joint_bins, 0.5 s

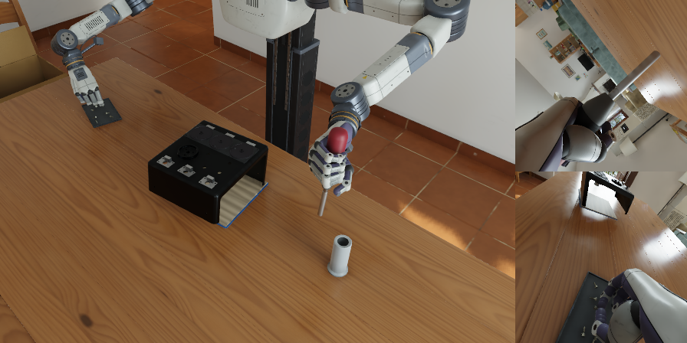R joints 30 52 -35 77 96 -75 -64, 500 -332 789, -17 6 -98, 35 94 0, 0, tips 18 39 106, 20 51 108, 7 45 62, -10 43 57, -22 41 51. L joints 68 96 -90 107 -18 -36 20, 533 639 1045, 49 87 -9, -85 50 15, 0, tips 34 -56 107, 20 -36 74, 5 -36 74, -9 -31 72, -21 -29 71. Torso joints 705. Base. Camera 1078 919 1611, -55 -50 -66, -67 74 0

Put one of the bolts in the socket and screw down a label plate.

125 125 134 126 139 130 134 0 128 128 128 128 128 128 128 128 128 128 128 128 128 128 128 128 130 132 135 134 127 121 0 128 128 128 128 128 128 128 128 128 128 128 128 128 128 128 128 128 128 128
